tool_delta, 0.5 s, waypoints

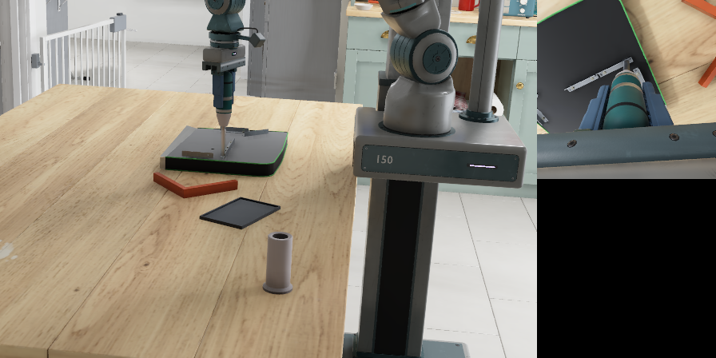R -81 421 1958, 2 100 0, -46 0 -89, 36. Base. Camera 581, 1 29 96, 100 -4 0

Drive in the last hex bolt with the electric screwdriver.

R500500503500498500490 B500500500
